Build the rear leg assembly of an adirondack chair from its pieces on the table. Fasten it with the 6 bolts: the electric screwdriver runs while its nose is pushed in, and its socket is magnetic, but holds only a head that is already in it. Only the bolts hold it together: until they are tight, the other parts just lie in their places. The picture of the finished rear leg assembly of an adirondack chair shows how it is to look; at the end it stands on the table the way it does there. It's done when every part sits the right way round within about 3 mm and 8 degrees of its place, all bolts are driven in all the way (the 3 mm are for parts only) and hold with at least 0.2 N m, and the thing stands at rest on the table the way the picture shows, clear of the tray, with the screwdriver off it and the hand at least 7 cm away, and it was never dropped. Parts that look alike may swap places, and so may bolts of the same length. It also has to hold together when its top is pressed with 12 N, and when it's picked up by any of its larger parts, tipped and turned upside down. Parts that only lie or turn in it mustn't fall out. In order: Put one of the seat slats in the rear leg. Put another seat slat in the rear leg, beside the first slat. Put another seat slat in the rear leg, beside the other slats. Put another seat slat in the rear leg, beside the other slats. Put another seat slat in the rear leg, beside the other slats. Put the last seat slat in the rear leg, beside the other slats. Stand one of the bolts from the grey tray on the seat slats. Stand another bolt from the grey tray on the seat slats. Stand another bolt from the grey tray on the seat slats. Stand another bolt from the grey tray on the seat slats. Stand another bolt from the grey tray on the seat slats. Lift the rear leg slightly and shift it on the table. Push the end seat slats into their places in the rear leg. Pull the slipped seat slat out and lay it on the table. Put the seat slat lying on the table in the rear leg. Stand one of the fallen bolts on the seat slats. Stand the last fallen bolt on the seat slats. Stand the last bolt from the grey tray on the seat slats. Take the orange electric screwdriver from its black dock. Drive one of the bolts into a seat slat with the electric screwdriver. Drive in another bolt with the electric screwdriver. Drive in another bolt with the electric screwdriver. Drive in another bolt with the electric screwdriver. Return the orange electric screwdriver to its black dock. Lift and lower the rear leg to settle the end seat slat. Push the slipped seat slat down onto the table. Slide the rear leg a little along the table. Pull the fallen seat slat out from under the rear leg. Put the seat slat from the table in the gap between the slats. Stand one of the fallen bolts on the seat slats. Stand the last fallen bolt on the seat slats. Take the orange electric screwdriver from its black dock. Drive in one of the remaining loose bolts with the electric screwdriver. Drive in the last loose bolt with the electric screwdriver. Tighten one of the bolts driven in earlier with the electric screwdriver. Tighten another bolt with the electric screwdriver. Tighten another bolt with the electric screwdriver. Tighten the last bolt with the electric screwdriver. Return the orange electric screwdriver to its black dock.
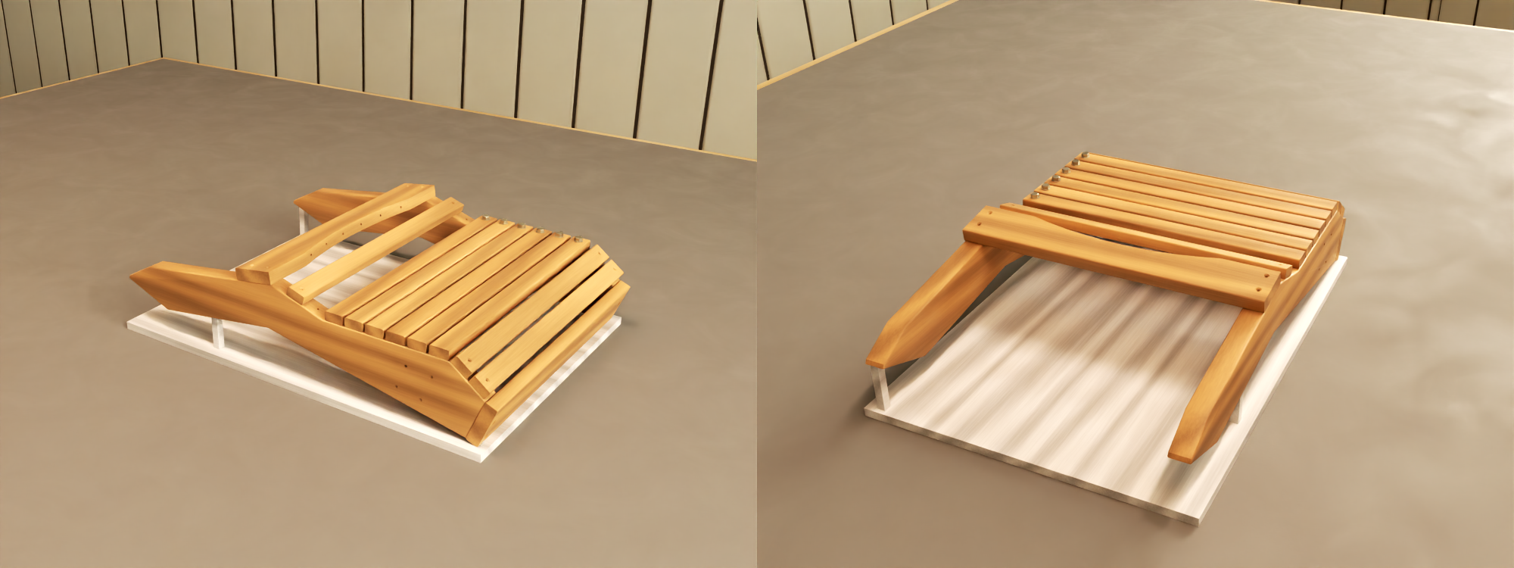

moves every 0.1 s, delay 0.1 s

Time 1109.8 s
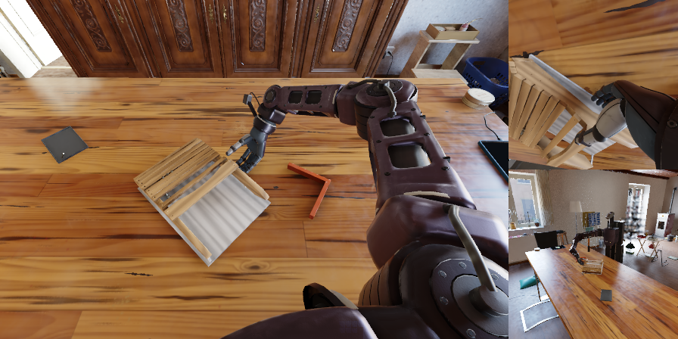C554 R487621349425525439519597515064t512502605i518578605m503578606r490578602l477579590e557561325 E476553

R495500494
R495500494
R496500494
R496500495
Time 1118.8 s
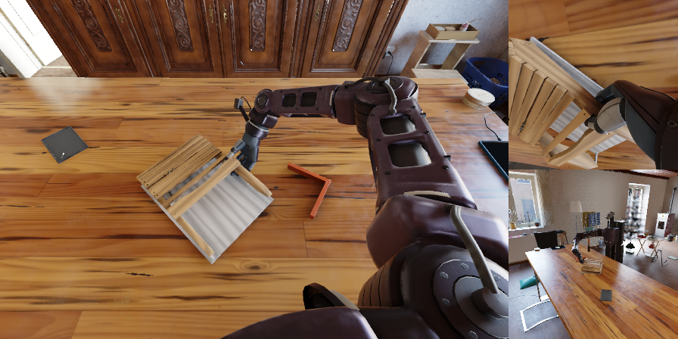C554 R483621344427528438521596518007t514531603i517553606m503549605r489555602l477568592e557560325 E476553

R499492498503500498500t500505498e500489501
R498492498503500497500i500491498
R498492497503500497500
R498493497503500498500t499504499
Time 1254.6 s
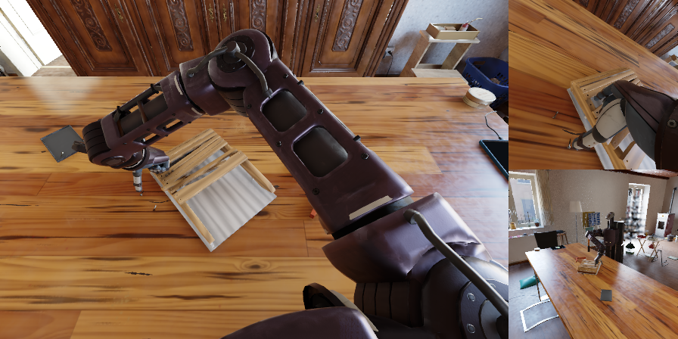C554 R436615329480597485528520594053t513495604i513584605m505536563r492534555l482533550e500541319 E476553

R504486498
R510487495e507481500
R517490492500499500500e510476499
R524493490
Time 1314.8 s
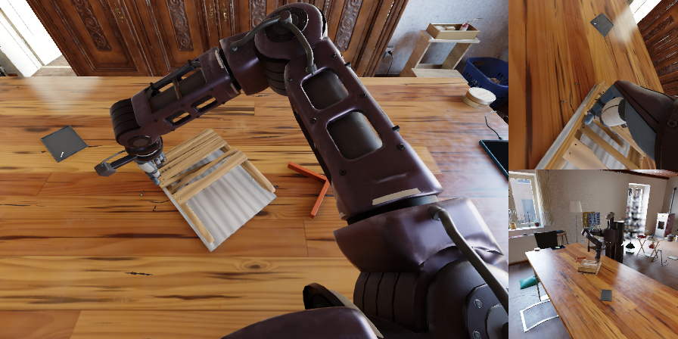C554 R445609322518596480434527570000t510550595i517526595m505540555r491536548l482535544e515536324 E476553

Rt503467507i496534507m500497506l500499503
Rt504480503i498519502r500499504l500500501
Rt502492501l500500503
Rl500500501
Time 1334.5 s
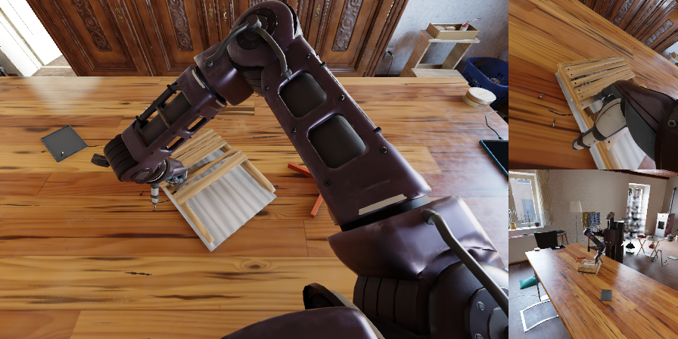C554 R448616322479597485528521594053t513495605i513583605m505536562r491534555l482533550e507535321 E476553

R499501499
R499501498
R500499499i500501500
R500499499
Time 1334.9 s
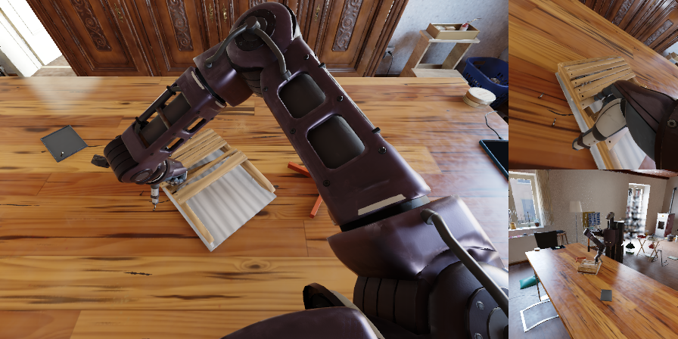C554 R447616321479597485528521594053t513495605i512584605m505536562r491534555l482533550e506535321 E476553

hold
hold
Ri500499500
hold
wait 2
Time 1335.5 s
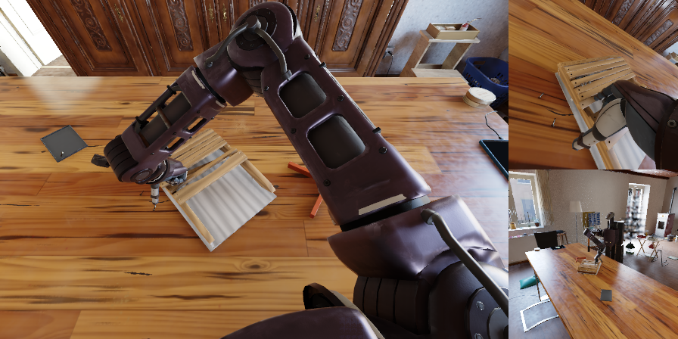C554 R448616321479597485528521594053t513495605i512584605m505536562r491534555l482533550e507535321 E476553

hold
hold
hold
hold
hold
hold
hold
hold
hold
hold
Ri501499500
hold
hold
hold
hold
Ri499500500
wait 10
R499501499
R499501498
hold
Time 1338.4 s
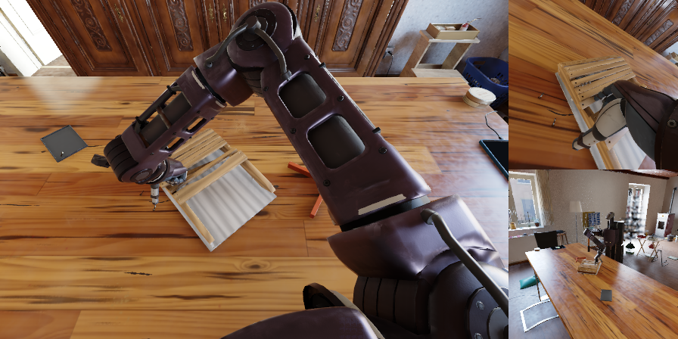C554 R447616322479597485528521594053t513495605i512583605m505536562r491534555l482533550e507535321 E476553

R499500497i501500501
R498500497
R498499497
R498499498
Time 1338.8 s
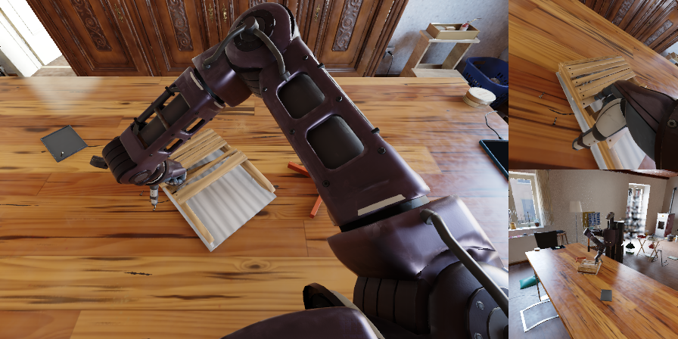C554 R447616321479597485528520594054t513495605i513585605m505536562r491534555l482533550e506535320 E476553

R498499498
R498500497i500497501
R498500497
R498499497
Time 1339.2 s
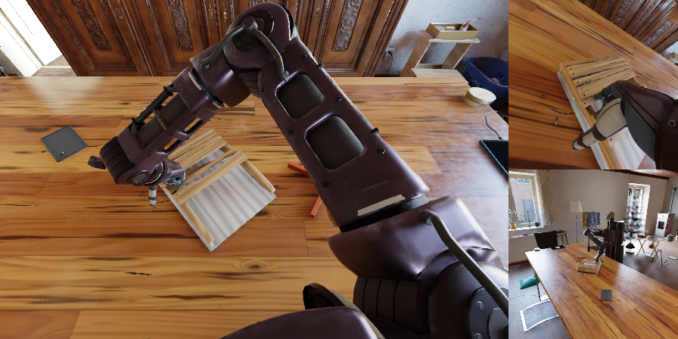C554 R447616320479597485528521594054t513495605i513585605m505536562r491534555l482533550e506535320 E476553

hold
R498499497i500497501
R498500497
R498500497i500497500
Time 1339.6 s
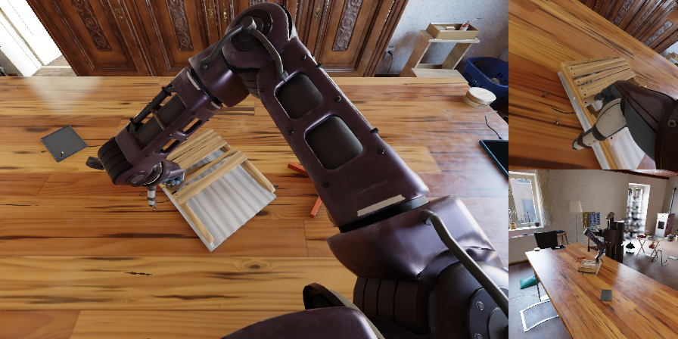C554 R446616320479597485528521594053t513495605i513584605m505536562r491534555l482533550e505535320 E476553

R498499497
hold
R498500497
R498500498
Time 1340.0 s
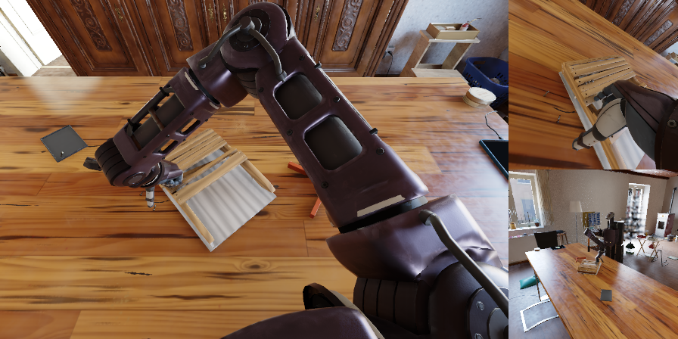C554 R446616319479597485528521594052t513495605i512583605m505536562r491534555l482533550e505535320 E476553

hold
Ri501498501
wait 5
Ri501499500
hold
hold
R499500498
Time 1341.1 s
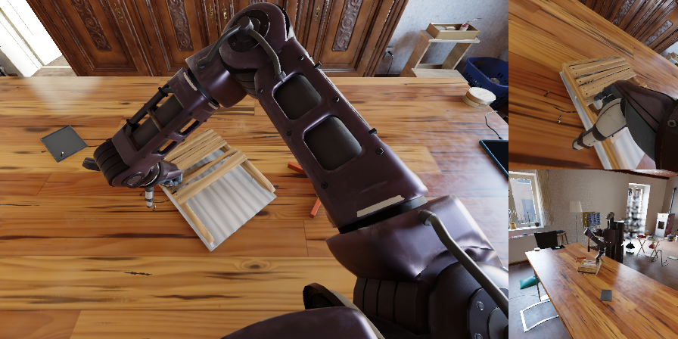C554 R445615319479597485528521594053t513495605i513583605m505536562r491534555l482533550e504535320 E476553

hold
Ri501499501
hold
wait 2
Ri500499500
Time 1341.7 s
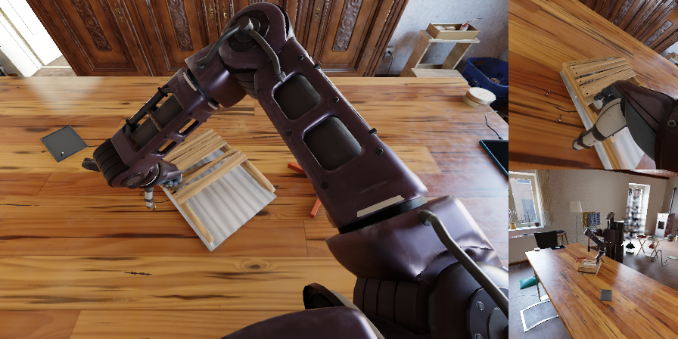C554 R445615319479597485528521594053t513495605i513583606m505536562r491534555l482533550e504535320 E476553

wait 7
Ri500499500
hold
hold
hold
hold
R500499499
R500498500
R499495500
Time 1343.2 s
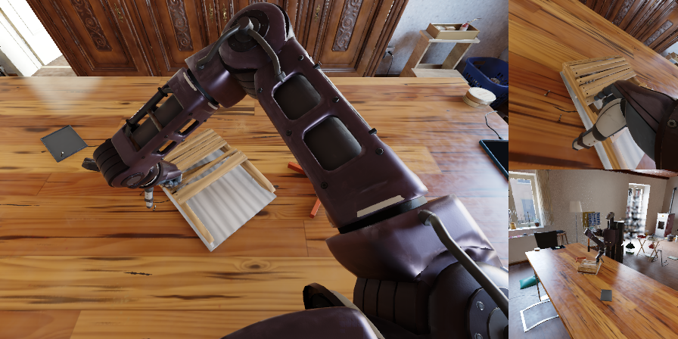C554 R445615319479597485528521594053t513495605i513584605m505536562r491534555l482533550e504535320 E476553

R499491499
R499486498
R500483498t500503500i500497500
R500484499501498500500t500512500i500488500
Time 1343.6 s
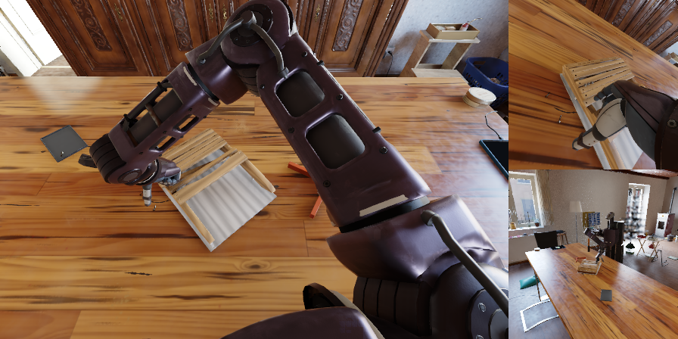C554 R445612319479597485528521594052t513495605i513583605m505536562r491534555l482533550e505533319 E476553

R499486500501494499500i500488500
R499492502502489498500t500511500i500489500
R498497503502485498500t500510500i500488500
R498501503503482498500t500511500i500488500
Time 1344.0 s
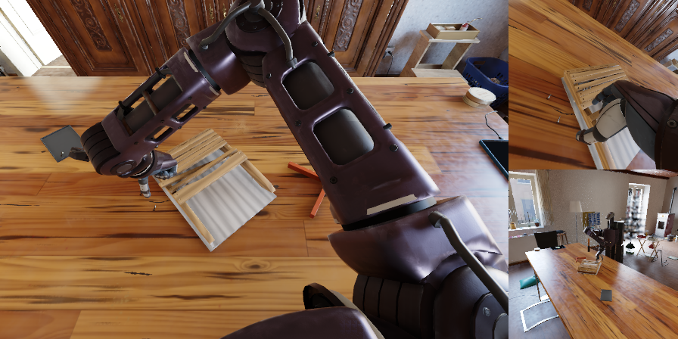C554 R445607319482597485521519596035t513506605i513571605m505536562r491534555l482533550e507530319 E476553

R498501503503481497500t500509500i500490500e503497500
R498501502503481497500t500509500
R498500502504481498500t501506499i501490498
R498500503504482498500t502522493i503476491m500500498r500500498l501500498
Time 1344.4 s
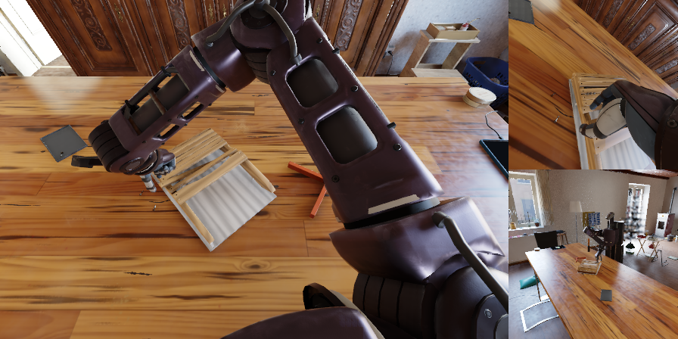C554 R445607321489598485497515599018t513517605i513559606m505536562r491534555l482533550e508529319 E476553

R498501503504482498500t503532487i505468485m500500497e510508507
R498501503503482499500t499497501i499508502m500500501r500500501l500500501
R499501502504481499500l500500501e512511508
R498500502504481499500m500500502e513511507
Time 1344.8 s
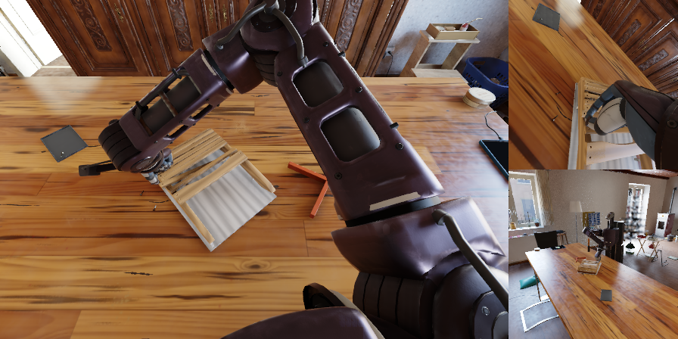C554 R445608322495599487473511596000t513533601i515541600m505536560r491533554l482533549e511531321 E476553

R498500502504481499500
R498501503504481500500
R498501502504481500500
R498501502504482500500
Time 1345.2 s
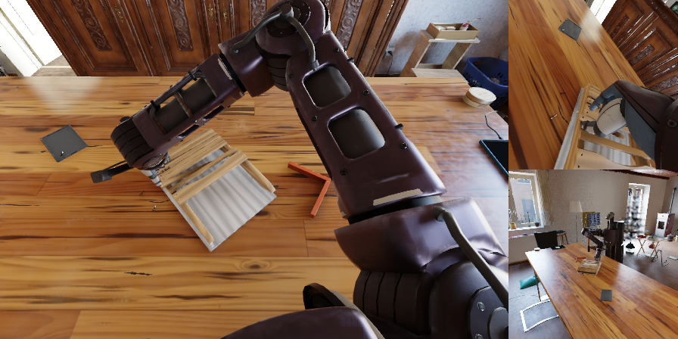C554 R444608324499600492450506586013t512521605i513557605m505536562r491534556l482533550e515534324 E476553

R498501502504483500500
R498504502503487500500
R499507500502492500500
R499507499
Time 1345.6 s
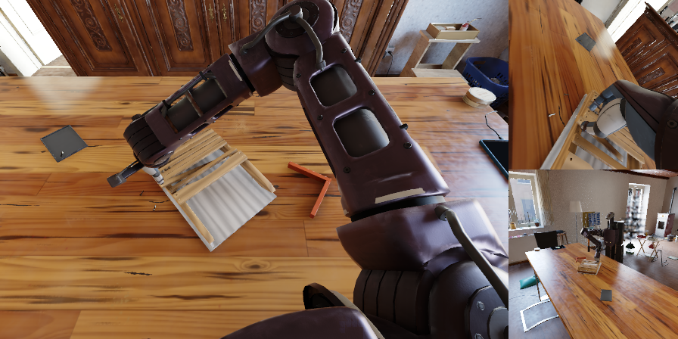C554 R444609325500600497432502573014t512521605i513557605m505536562r491534556l482533550e518535325 E476553

R499505499500499500500
hold
hold
hold
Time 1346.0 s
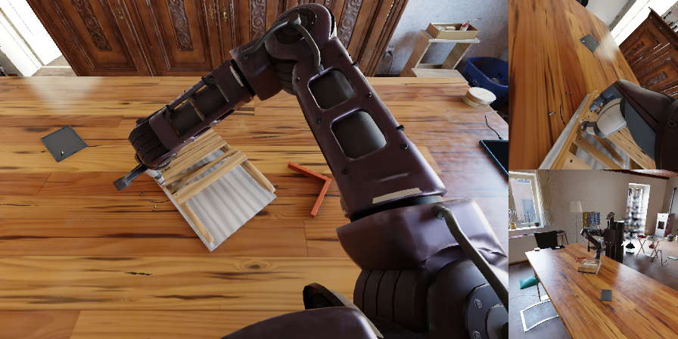C554 R444612326500600497429502571014t512521605i513557605m505536562r491534556l482533550e518537325 E476553

hold
hold
hold
R500500499
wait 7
R500501498
R499502498
R499505497
R499507497500499499500
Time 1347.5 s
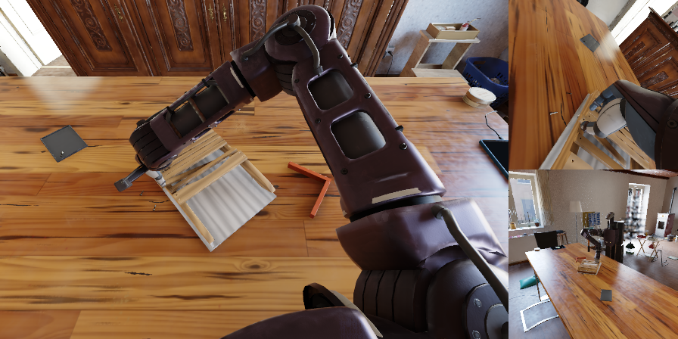C554 R444612325500600497429502571014t512521605i513557605m505536562r491534556l482533550e518537325 E476553

R499509496
R499508497
R500506498
R500504499
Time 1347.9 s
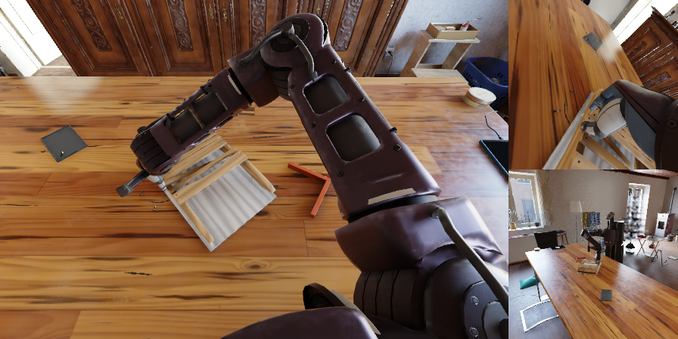C554 R443615324501600497429503570014t512521605i513557605m505536562r491534556l482533550e517539325 E476553

R500504499
R500504499
R500503500
R500502500e498498499
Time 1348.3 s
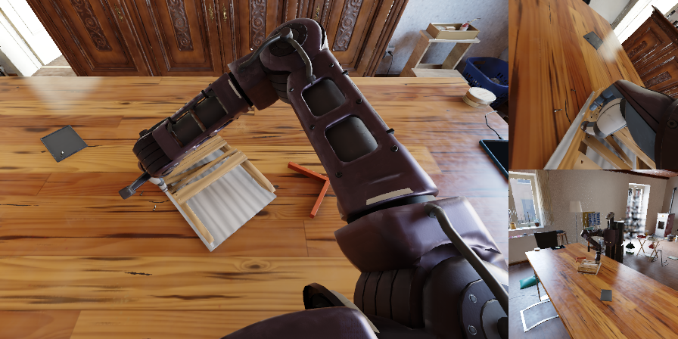C554 R444617324501600497429503570014t512521605i513557605m505536562r491534556l482533550e517541325 E476553

hold
hold
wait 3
Rt500504500i500498500r500500499
R500499499t501513497i501489497m500500499r500500498l500500499
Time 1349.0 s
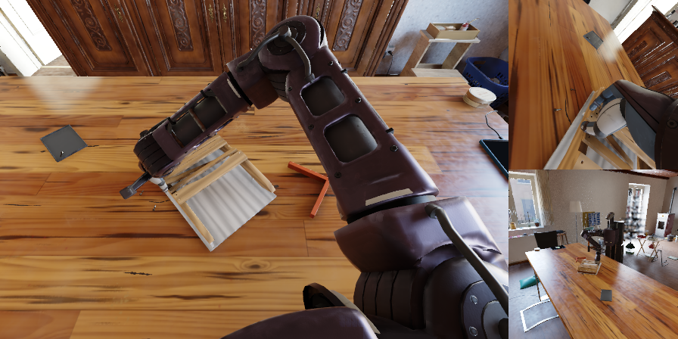C554 R444617325501600497429503570014t512521605i513557605m505536562r491534556l482533550e516540325 E476553

R501499499t502523492i503479492m500500497r500500497l500500498
Rt503527489i504475489
Rt502516494i503485494m500500497r500500497l501500498
Rt501509497i501491497m500500497l501501498
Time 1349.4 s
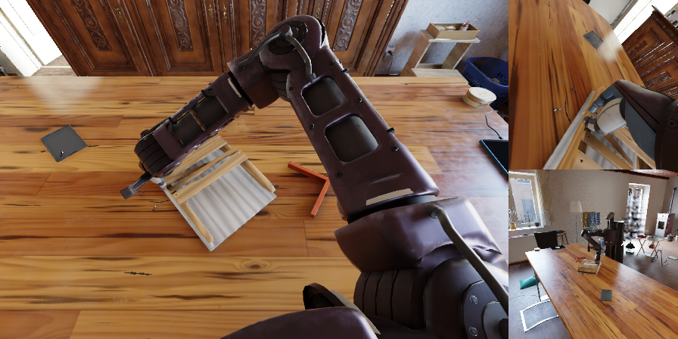C554 R444617325501600497429503570001t513530603i514550604m505536559r491533553l482533548e517540325 E476553

Rt501508498i500492498r500500498
Rt501505499i500495499m500500497r500500498l500500498
Rt501503499i501497499r500500498l500500498
Rt500501500i500499500m500500498r500500498
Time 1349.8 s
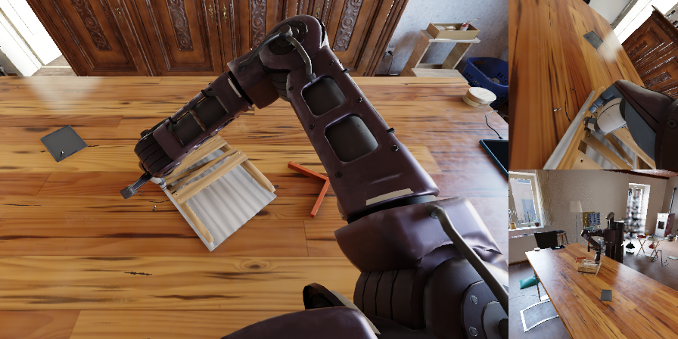C554 R444617325501600497429503570003t513529604i513551604m505536556r492534551l482534546e517540325 E476553

Rt500499500i499500500m500501499r500501499l500501499
Ri499501500m500501500
Ri500499500m500500502r500501501l500500501
Rm500500503r500500502l500499502
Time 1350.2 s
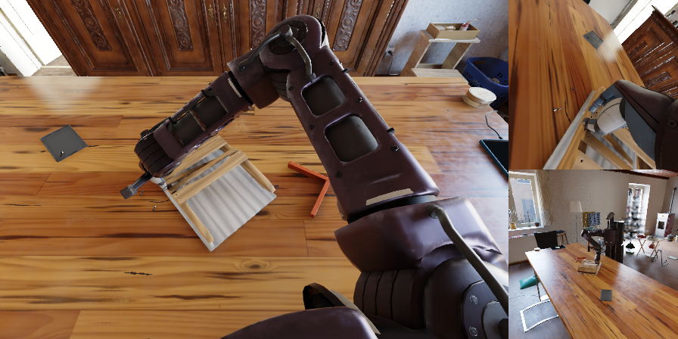C554 R444617325501600497429503570006t513527604i513553604m505537555r492534549l482535544e517540325 E476553

Ri500500501m500500503r500500503l500499503
Rm500500503
Rr500500502
Rt500498501m500500502l500500501
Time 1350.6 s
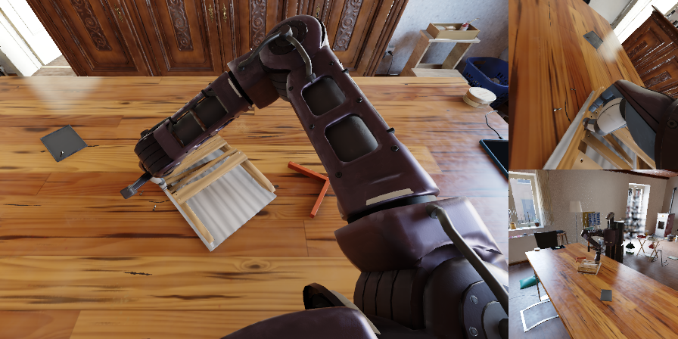C554 R444617325501600497429503570005t513527604i513553606m505537558r492534552l482533547e517540325 E476553

Rr500500501
Ri500500499r500500501l500500501
Rt500498500i500502500m500500502r500500502l500499502
hold
Rm500500502r500500502
hold
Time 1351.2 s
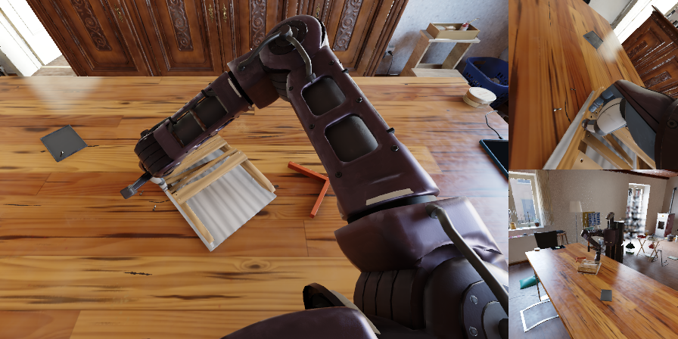C554 R444617325501600497429503570009t513524604i513555605m505537561r492534555l482532550e517540325 E476553

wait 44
R499501498
R499503498
hold
hold
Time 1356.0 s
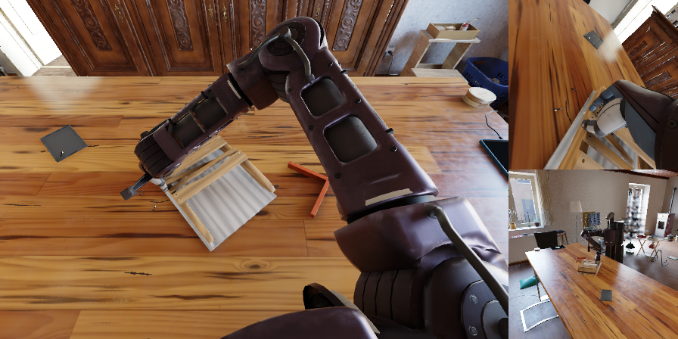C554 R444618324501600497429503570010t512524604i513555606m505537562r492534556l482532550e516540325 E476553

Rt500501500i500498500
Rt500505500i500495500
Ri500494500
Rt500505500i500494500
Rt500501500i500497500
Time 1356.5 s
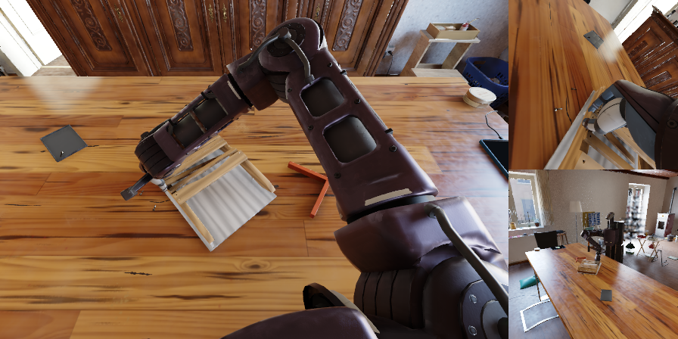C554 R444618324501600497429503570005t512527605i513551606m505537562r492534556l482532550e516541325 E476553

Rt501505499i501494498r500500499
Rt501510497i502490496m500500497r500500497l501501498
Rt501511496i502489496
Rt501513496i502489496
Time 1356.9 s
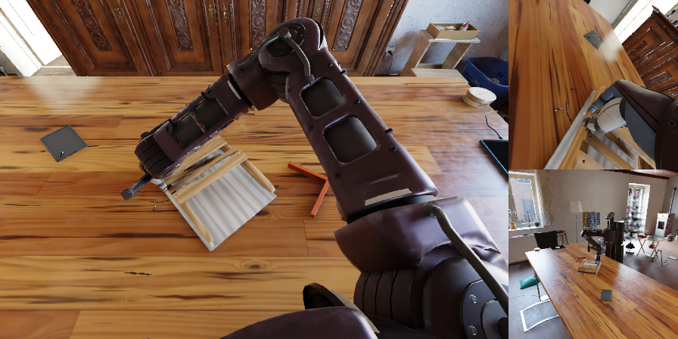C554 R444618324501600497429503570004t512527605i513550605m505537561r492534554l482533549e516540325 E476553

Rm500500497r500500498l500500498
Rt502511497r500500498
Rm500500497r500500498l500500498
Rm500500497r500500498l500500498
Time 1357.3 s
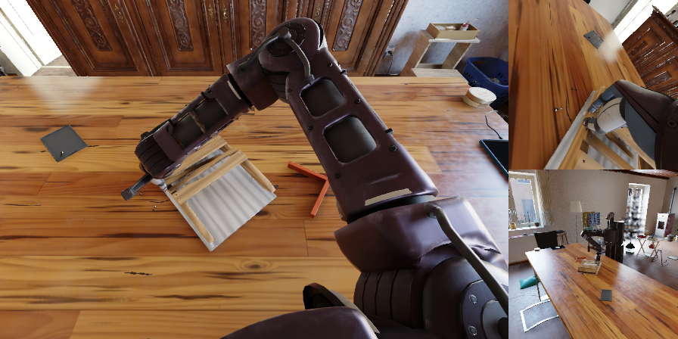C554 R444618324501600497429503570003t512528604i514550605m505537557r492534552l482533546e516541325 E476553

Rr500500498
Rm500500498r500500498l500501498
Rm500500498r500501498
Rt501512496r500501498
Rm500501498l500501499
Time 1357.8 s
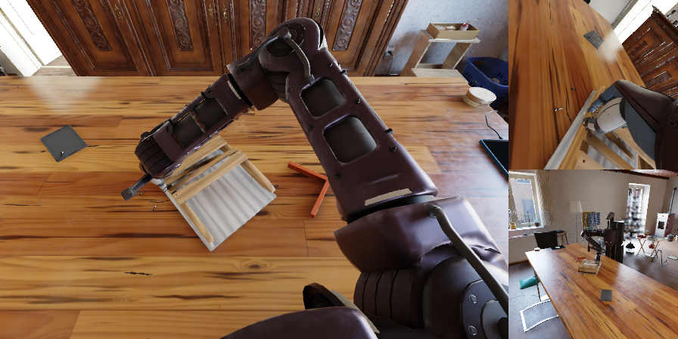C554 R444618324501600497429503570003t513528604i514550605m506537554r492534549l482534544e516541325 E476553

Rr500501499
Rt502511497
hold
hold
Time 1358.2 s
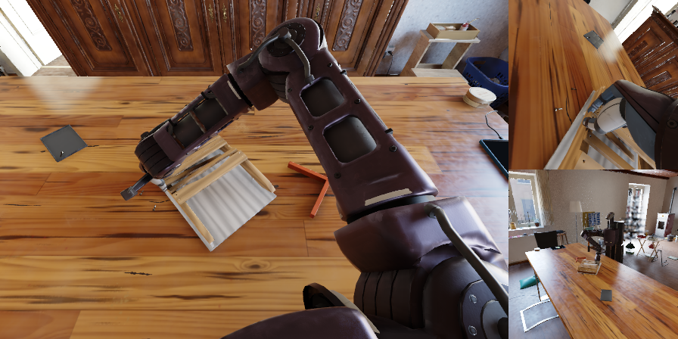C554 R444618324501600497429503570004t513528604i514550605m506538552r492535548l482535543e516541325 E476553

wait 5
Rt502512496
hold
hold
hold
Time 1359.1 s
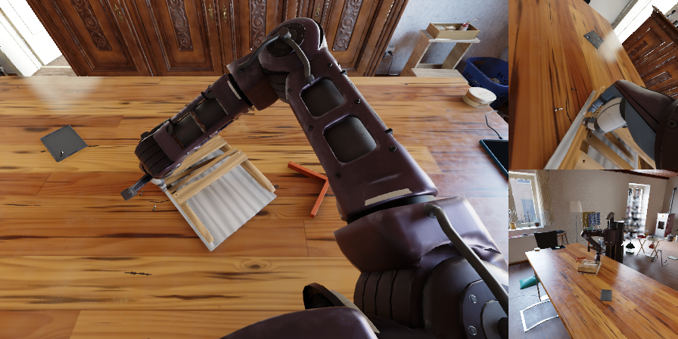C554 R444618324501600497429503570003t513528604i514550606m506538552r492536548l482535543e516540325 E476553

hold
hold
hold
hold
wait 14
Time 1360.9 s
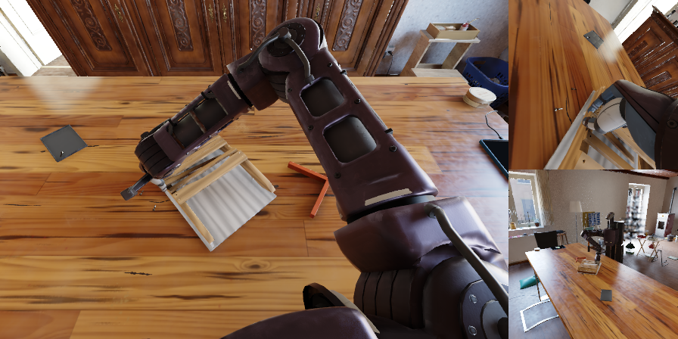C554 R444618324501600497429503570003t513528604i514550606m506538552r492536548l482535543e516540325 E476553

hold
hold
hold
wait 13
R499499498
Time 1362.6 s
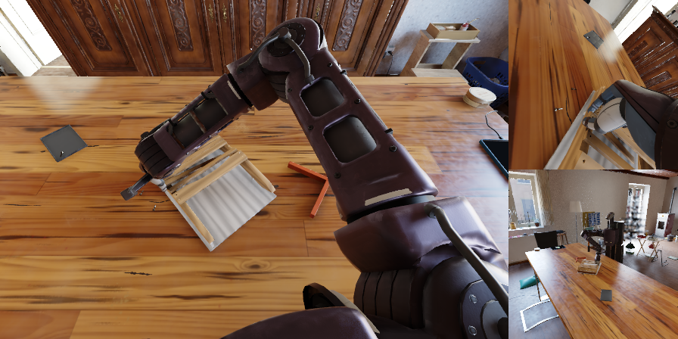C554 R444618324501600497429503570003t513528604i514550606m506538552r492536548l482535543e516540325 E476553

hold
R498499497
R498499496
R498498496
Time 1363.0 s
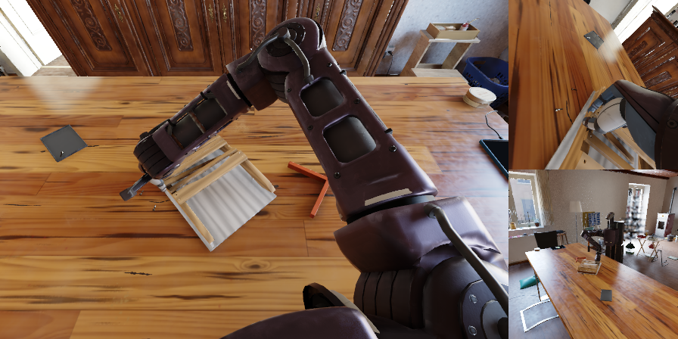C554 R443618324501600497429503570003t513528604i514550606m506538552r492536548l482535543e516540325 E476553

R498498496e500505501
R497498496e501508501
R497498496
R497498495
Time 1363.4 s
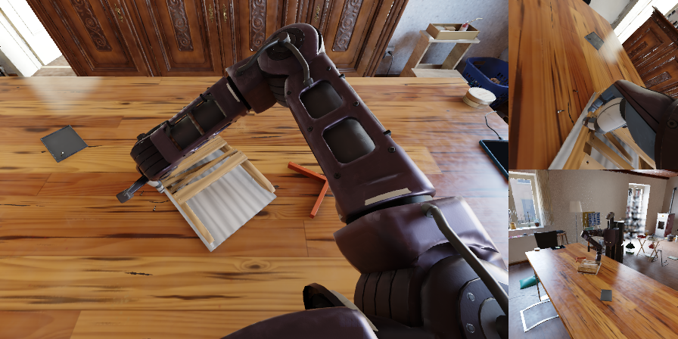C554 R443617323501600497429503570003t513528604i514550606m506538552r492536548l482535543e516542325 E476553

R497497495
R498499496
R498499497
R499499497
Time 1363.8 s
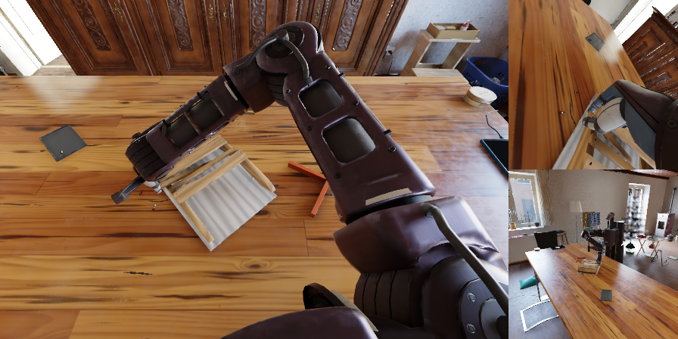C554 R442616322501600497429503570003t513528604i514550606m506538552r492536548l482535543e515541325 E476553

R499499497
R499499498
hold
hold
